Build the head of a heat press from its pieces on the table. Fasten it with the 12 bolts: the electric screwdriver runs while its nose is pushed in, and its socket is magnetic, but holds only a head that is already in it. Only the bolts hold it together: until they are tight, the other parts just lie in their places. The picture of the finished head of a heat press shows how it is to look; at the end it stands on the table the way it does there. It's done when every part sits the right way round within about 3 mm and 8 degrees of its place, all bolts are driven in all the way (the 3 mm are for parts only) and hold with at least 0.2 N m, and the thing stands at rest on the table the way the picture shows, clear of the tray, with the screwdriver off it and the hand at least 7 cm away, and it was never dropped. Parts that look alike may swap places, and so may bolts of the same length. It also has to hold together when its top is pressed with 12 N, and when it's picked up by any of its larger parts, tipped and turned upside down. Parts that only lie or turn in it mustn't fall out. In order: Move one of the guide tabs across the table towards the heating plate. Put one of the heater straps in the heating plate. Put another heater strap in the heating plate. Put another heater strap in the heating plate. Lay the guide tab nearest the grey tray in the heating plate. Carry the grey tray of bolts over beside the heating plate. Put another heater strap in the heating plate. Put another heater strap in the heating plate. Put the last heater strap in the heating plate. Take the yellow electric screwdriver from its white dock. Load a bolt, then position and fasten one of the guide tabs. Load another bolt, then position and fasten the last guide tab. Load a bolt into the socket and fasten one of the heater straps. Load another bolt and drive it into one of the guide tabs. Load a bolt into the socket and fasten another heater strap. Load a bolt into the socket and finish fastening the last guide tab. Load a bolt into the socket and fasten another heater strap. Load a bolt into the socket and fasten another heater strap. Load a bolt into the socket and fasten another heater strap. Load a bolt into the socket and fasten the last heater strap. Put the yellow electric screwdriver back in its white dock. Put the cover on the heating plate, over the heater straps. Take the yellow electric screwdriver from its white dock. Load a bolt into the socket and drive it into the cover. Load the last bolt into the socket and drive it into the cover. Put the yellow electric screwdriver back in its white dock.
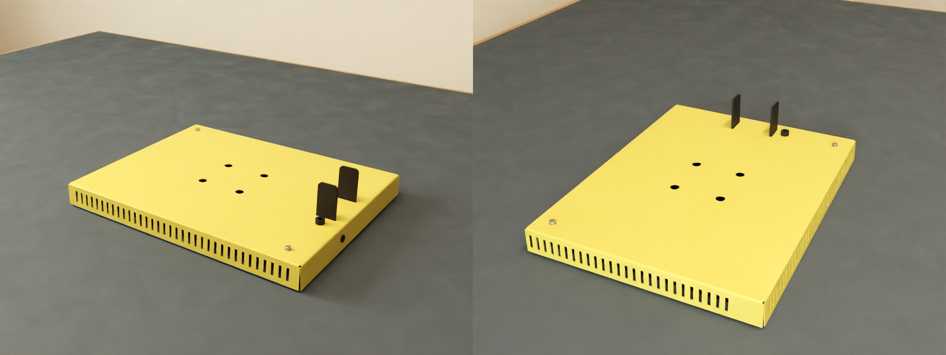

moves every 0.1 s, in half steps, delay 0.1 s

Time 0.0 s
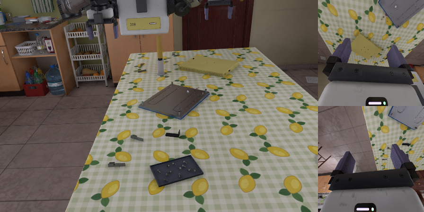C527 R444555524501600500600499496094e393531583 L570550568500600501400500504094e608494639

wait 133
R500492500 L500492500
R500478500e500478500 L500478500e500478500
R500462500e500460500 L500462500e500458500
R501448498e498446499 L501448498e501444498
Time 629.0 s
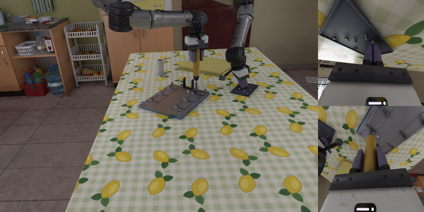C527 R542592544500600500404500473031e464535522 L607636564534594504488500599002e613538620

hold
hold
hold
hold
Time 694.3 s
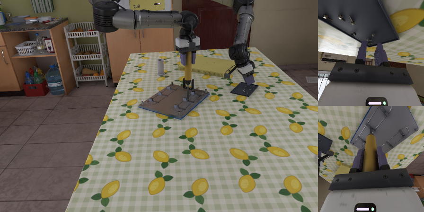C527 R531589527499600500404499473031e450533517 L615631566543590505489500599024e614542627

L500506500
R502502501 L501506498500504500500
L501508498
R499502502 L501508498500502500500
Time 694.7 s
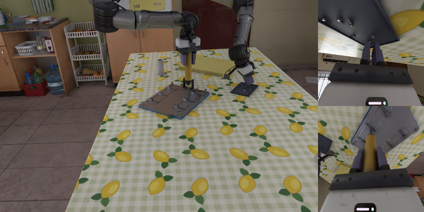C527 R531590527499600500404499473031e451533518 L615633565543590504491500600007e614542627

R497504501 L500506500
R497506501 L500506500
R497504501 L500508500
R500502500 L500508500
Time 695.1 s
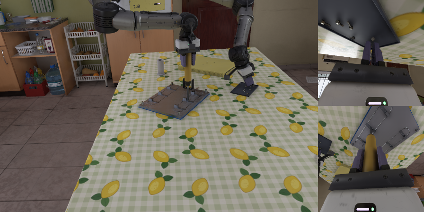C527 R531591527500600500404500473031e450534518 L615634565543590504492500600007e614543627

L500508500
R502500504 L500506500
R500500504 L500504500
R495502504 L500502500
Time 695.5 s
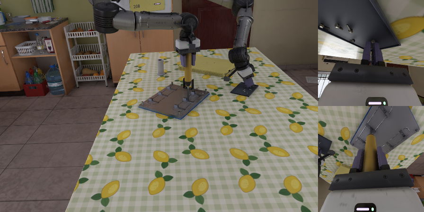C527 R531591527499600500404499473031e450534518 L616635565543590504492500600007e613544627

R496502500 L500502500500500500493
R498502496
R500502496
R503502499
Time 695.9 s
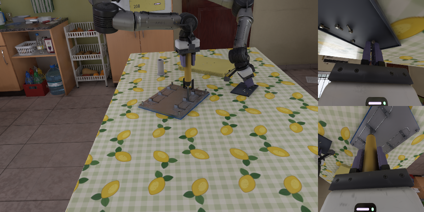C527 R530591527500600500404500473031e450534518 L616636565543590504492500600004e613544626

R502502504
R499504506500500500500
R497504505
hold
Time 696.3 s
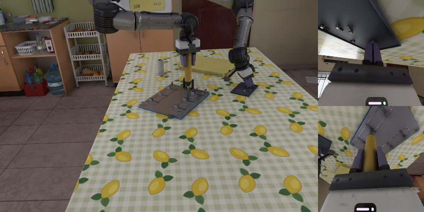C527 R531591527500600500404500473031e450534518 L615636565543590504492500600002e613544626

R500504500
hold
hold
R499504502
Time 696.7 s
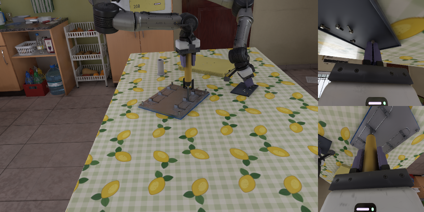C527 R531591527500600500404500473031e450534518 L615636565543590504492500600002e613544626

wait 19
L501500503
R499506502 L501496503e505492496
R498510499e501500498 L499490502
R500510500 L498480499
R501508503 L495472497501500503500
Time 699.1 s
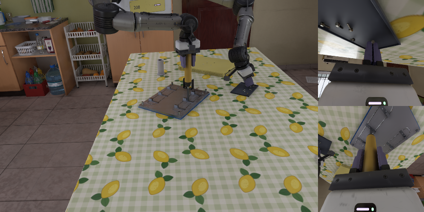C527 R531592527500600501404500473031e450535518 L615634565543590504492500600002e614543626

L485476491500500512500
R499508506 L473478483498500522500
R497508505 L451482468497500536500
R495510504 L433480457494500548500
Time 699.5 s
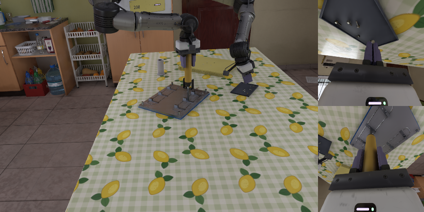C527 R531592527499600500404499473031e451534518 L612630563535593503492500600002e615540627

L415478447493498561500
R497508501 L407472441492498572500
L403468437493498577500
R500508500 L402464434493498577500
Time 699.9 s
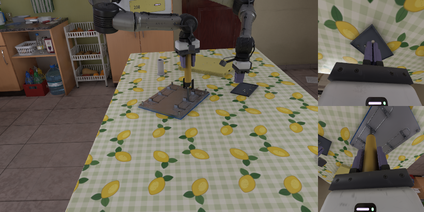C527 R530592527500600500404500473031e450534517 L594624551488599498491501600002e614542625

R502508501 L400462433492500575500e465540465
R502508504 L403464437493500573500
L418468446495498562500
R499508506 L434474458495498551500
